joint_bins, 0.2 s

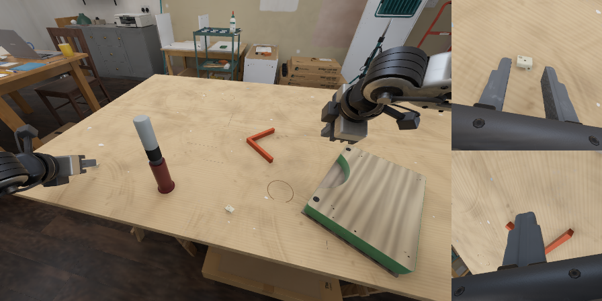R joints 111 54 -108 115 -110 72 165, 508 -230 152, 53 -7 -85, -83 16 -53, 0. L joints 130 98 -148 118 -145 41 58, 450 448 46, 74 13 -66, 19 -98 1, 34. Torso joints 298. Base. Head 4 42. Camera 124 6 418, 74 5 -67, 7 -100 0

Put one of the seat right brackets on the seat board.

128 128 128 128 128 128 128 0 128 128 128 128 128 128 128 80 128 128 128 128 128 128
